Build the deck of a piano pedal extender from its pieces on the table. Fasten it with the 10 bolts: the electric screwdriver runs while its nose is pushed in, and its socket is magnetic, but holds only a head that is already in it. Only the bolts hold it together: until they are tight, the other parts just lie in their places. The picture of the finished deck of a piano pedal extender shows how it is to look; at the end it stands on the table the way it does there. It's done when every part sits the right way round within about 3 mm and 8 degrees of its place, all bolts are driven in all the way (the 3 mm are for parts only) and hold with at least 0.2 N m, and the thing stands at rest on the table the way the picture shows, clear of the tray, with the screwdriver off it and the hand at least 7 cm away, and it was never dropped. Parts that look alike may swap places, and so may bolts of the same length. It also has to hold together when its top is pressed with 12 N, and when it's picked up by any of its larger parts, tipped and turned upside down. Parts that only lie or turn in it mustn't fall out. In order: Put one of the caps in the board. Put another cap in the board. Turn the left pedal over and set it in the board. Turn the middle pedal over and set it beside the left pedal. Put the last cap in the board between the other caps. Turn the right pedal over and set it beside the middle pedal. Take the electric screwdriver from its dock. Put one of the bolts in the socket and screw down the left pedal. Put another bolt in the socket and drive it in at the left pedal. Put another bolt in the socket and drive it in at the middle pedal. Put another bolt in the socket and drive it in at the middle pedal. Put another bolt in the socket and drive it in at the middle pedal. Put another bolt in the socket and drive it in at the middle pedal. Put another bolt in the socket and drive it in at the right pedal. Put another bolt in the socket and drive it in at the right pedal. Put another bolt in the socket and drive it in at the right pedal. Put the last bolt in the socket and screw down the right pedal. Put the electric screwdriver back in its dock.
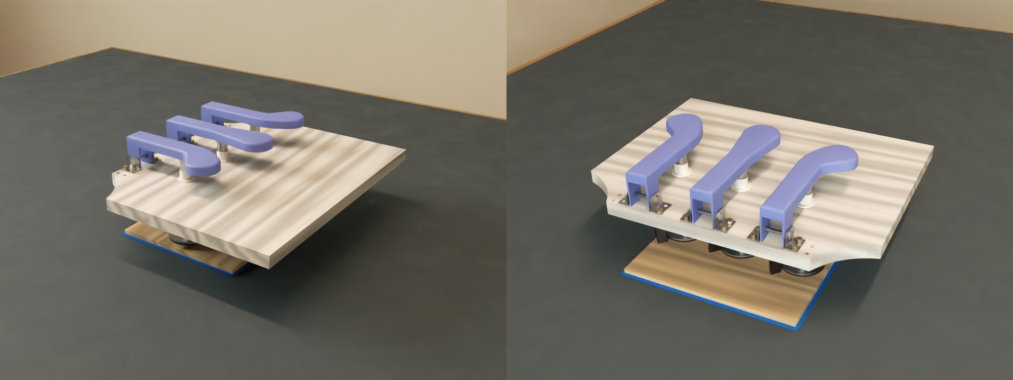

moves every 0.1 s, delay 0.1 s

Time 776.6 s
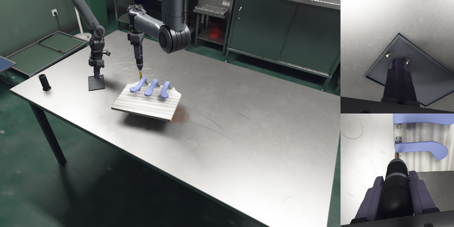C542 R457660538497600500484500401036e502598458 L385721577484598486566500425000e378582567

hold
L500500500
hold
hold
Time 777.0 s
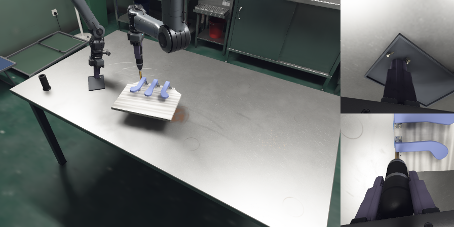C542 R457660538497600500484500401036e502598459 L385721577484598486566500425000e377582567

hold
hold
hold
R500499499
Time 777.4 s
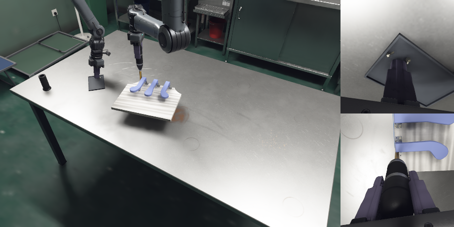C542 R457660538497600500484500401036e502598459 L385721577484598486566500425000e378582567

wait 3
R500499500
hold
hold
R500500500
hold
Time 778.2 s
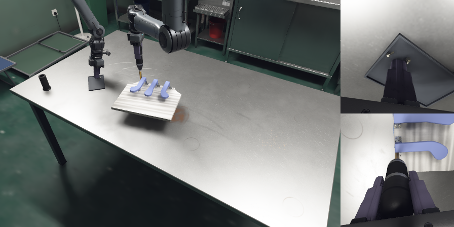C542 R457660538497600501484500401036e502598458 L385721577484598486566500425000e377582567

hold
R500499500
R500500500
hold
hold
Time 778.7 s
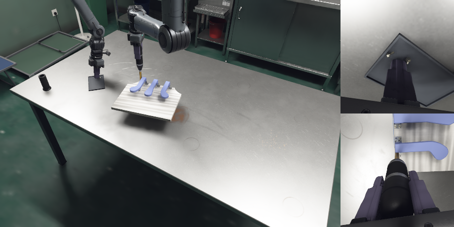C542 R457661538497600501484500401036e502598458 L385721577484598486566500425000e378582567

hold
hold
hold
hold
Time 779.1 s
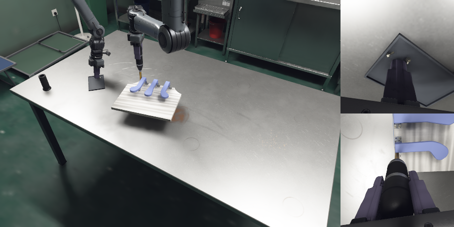C542 R457661538497600501484500401036e502598458 L385721577484598486566500425000e378582567

hold
hold
hold
hold
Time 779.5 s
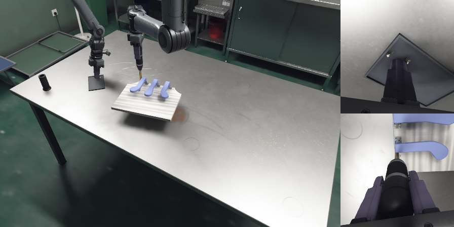C542 R457661538497600501484500401036e502598458 L385721577484598486566500425000e378582567

hold
hold
hold
hold
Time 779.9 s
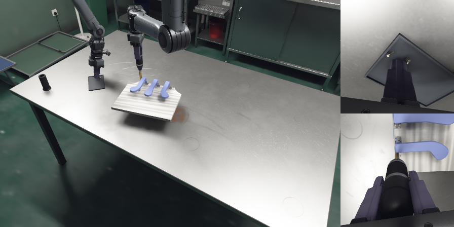C542 R457661538497600501484500401036e502598458 L385721577484598486566500425000e378582567

hold
hold
hold
hold
hold
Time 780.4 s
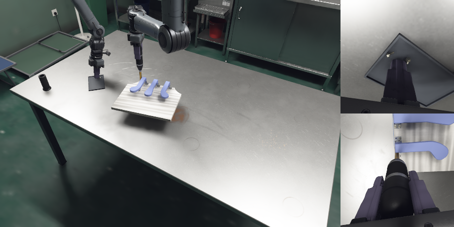C542 R457661538497600500484500401036e502598458 L385721577484598486566500425000e378582567

hold
hold
hold
hold
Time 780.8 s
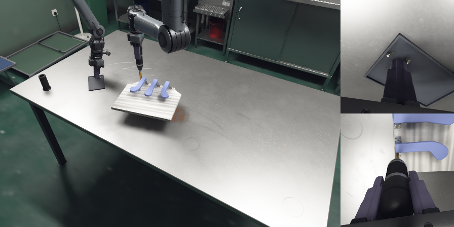C542 R457661538497600500484500401036e502598458 L385721577484598486566500425000e378582567

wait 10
L500500500500500500514
L500500500500500500513
R501499501
hold
hold
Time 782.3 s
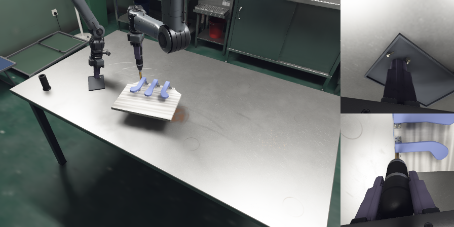C542 R458661538497600500484500401036e501598458 L385721577484598486566500425000e377582567

hold
hold
R500499500
R500500500
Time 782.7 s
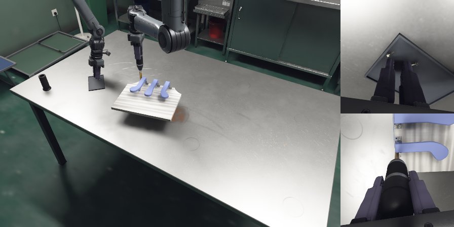C542 R457661538497600500484500401036e502598458 L385721577484598486566500425013e378582567

R501500499
R502500499 L500498500500500500515
L500491500
R500500500 L500487501
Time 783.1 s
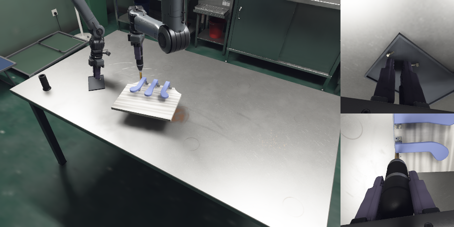C542 R458661538496600501484500401036e501597457 L385720576484598486566500425013e375581568

R499499502 L500487502
R498499503 L500490500
L500494500
R499499500
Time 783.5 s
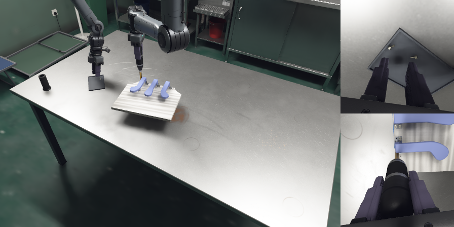C542 R457661539498600500484499401036e501598459 L385715577484598486566500425028e371577572

R500499498
R500499496
hold
R500499499
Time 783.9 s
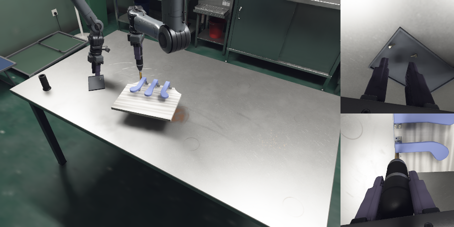C542 R457661538497600501484501401036e502598458 L385715577484598486566500425028e371577572

R501500502
R502500503
hold
hold
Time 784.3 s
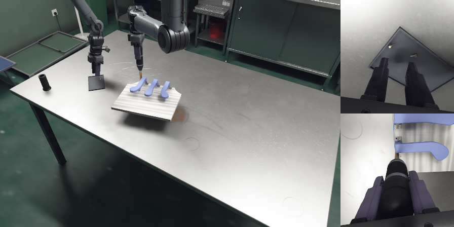C542 R458661538497600500484500401036e501598458 L385715577484598486566500425028e371577572

R500499500
R499499499
hold
hold
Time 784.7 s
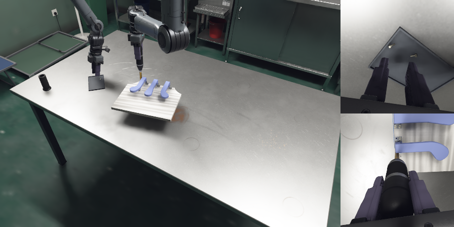C542 R457661538497600501484500401036e501598458 L385715577484598486566500425028e371577572

hold
hold
hold
hold
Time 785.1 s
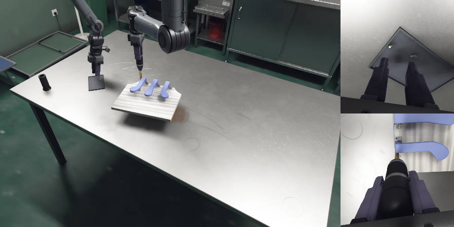C542 R457661538497600501484500401036e502598458 L385715577484598486566500425028e371577572

hold
hold
hold
hold
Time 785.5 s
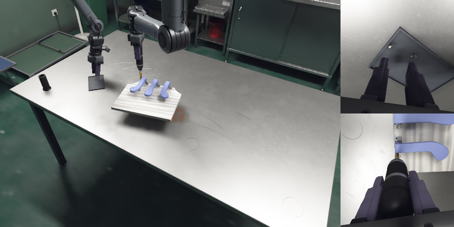C542 R457661538497600501484500401036e501598458 L385715577484598486566500425028e371577572

hold
hold
hold
hold
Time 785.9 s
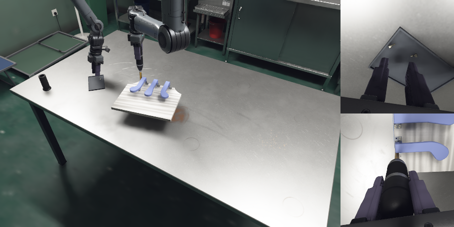C542 R457661538497600501484500401036e502598458 L385715577484598486566500425028e371577572

hold
hold
hold
hold
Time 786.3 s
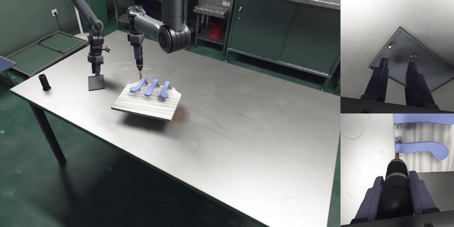C542 R457661538497600501484500401036e501598458 L385715577484598486566500425028e371577572

hold
hold
hold
hold
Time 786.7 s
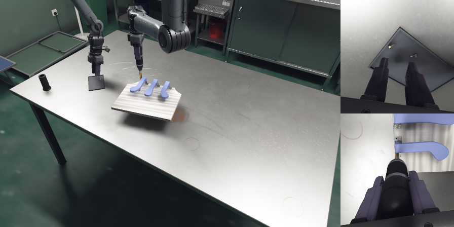C542 R457661538497600501484500401036e502598458 L385715577484598486566500425028e371577572

hold
hold
hold
hold
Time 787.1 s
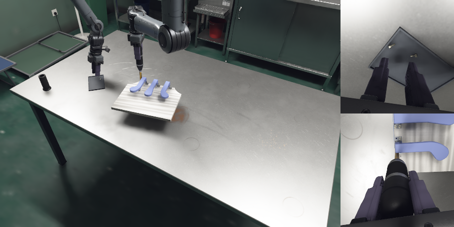C542 R457661538497600501484500401036e502598458 L385715577484598486566500425028e371577572

hold
hold
hold
hold
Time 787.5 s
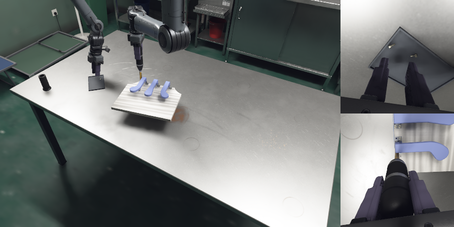C542 R457661538497600501484500401036e502598458 L385715577484598486566500425028e371577572

hold
hold
hold
hold
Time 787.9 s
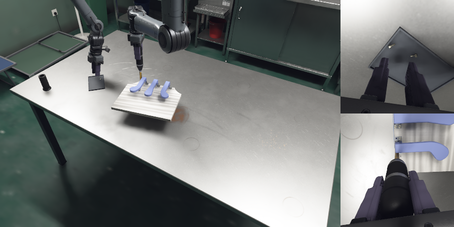C542 R457661538497600501484500401036e502598458 L385715577484598486566500425028e371577572

hold
hold
hold
hold
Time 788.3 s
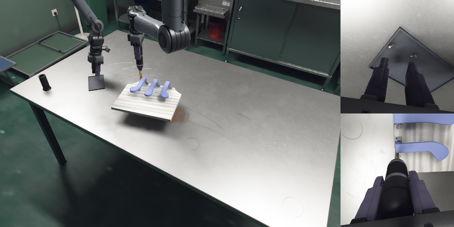C542 R457661538497600501484500401036e502598458 L385715577484598486566500425028e371577572

hold
hold
hold
hold
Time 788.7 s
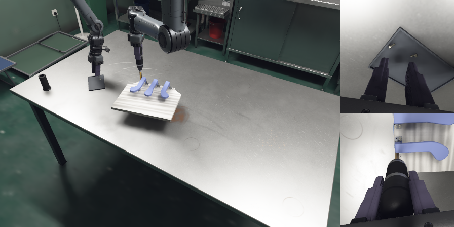C542 R457661538497600501484500401036e502598458 L385715577484598486566500425028e371577572

hold
hold
hold
R500500500 L500500500500497501500
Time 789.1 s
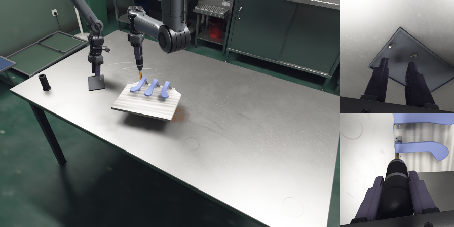C542 R457661538497600501484500401036e502598458 L385715577484598486566500425028e371577572

R500501500 L500500500502485502500
R500502500 L501500501505473502500
R500503500 L500500501507463503500
R500504500 L501500502507457504500
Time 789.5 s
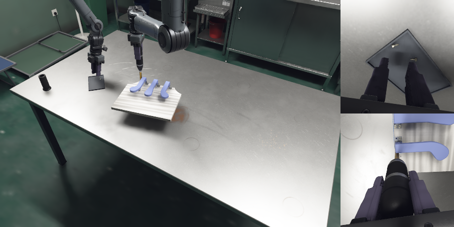C542 R457661538498600500484500401036e501598458 L384715577485598486585505447028e369578571

L502499501507455504500
L501499502507455504500
L501500502506455503500
L502500502506455503500
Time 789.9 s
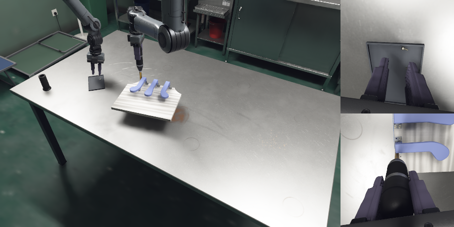C542 R457662538497600500484500401036e501598458 L384714577489599487596514523028e362580565

L501499501506455503500
L501499501506455503500
L502500501505455503500
L502500501504454502500
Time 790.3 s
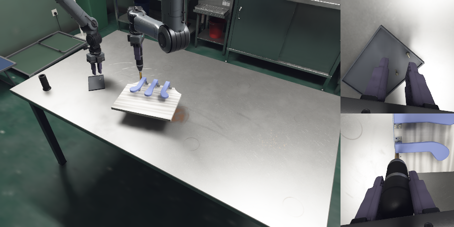C542 R457662538498600500484500401036e501598458 L384714576492599489566514574028e359582561

R500500499 L501500501504454502500
R500499500 L500499502504455503500
L503499502504455502500
R500500500 L503500501504454502500e495505487
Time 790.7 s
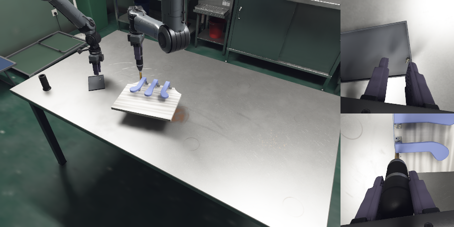C542 R457661538497600500484500401036e501598458 L386714576495599491501509600028e356584555

L501500501503454502500
L502499502503455501500
L501499501502455501500
L501500501502454501500
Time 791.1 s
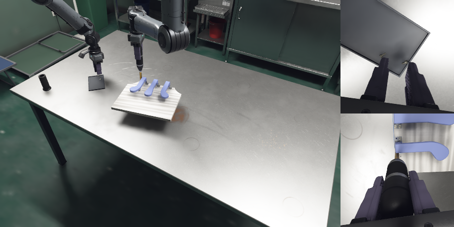C542 R457661538498600501484500401036e502598458 L387714576499600493430504571028e353588546

L502500502502454501500
L502500501502455501500
L501499502501455501500
L501500501501454500500
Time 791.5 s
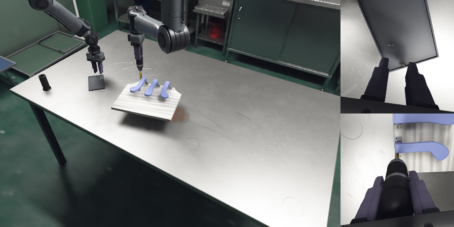C542 R457661538498600501484500401036e502598458 L389713577501600495400501509028e354591537

L502500502501454500500
L502500501500455500500
L502499502500454500500e509506482
L501499501499454500500
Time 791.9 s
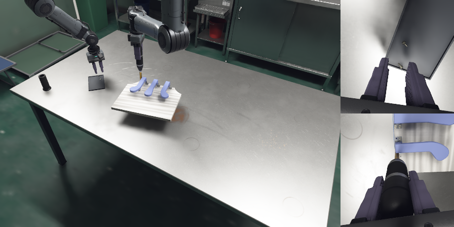C542 R458661538497600500484500401036e501598458 L391713579504600497414501450028e357593530

L501499502499455499500
L502502501499458499500
L501507501499468500500
L501510501500479500500
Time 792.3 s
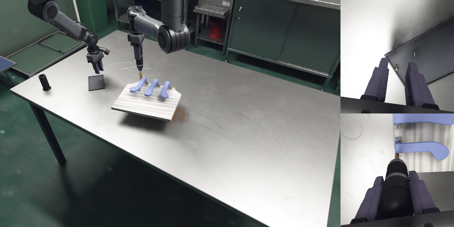C542 R457661538498600501484500401036e502598458 L391714580506600498467500406028e365596522

L500506501500490500500
hold
hold
hold
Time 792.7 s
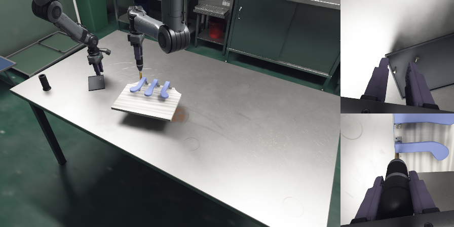C542 R457661538498600501484500401036e501598458 L391716581507600498475500403028e367597522

hold
hold
hold
hold
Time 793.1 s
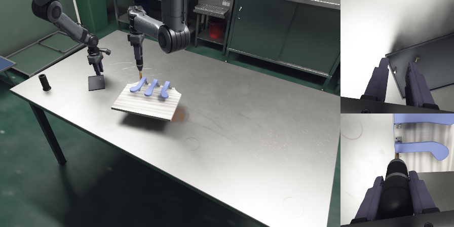C542 R457661538497600500484500401036e501598458 L391716581507600498475500403028e367597522

hold
hold
hold
hold
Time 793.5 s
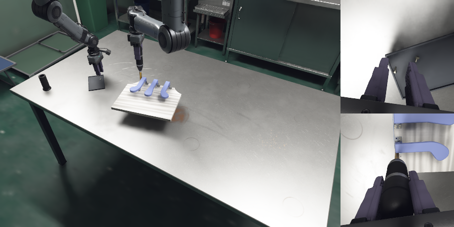C542 R457661538497600500484500401036e501598458 L391716581507600498475500403028e367597522

hold
hold
hold
hold
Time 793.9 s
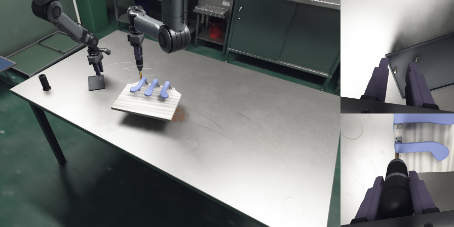C542 R457661538497600500484500401036e501598458 L391716581507600498475500403028e367597522

hold
hold
hold
hold
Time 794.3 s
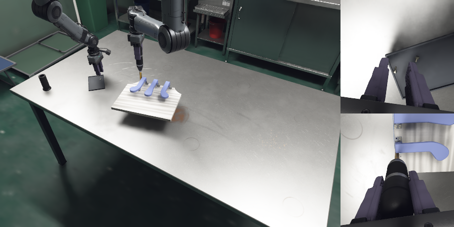C542 R457661538497600500484500401036e501598458 L391716581507600498475500403028e367597522

hold
hold
hold
L498501501501500501485
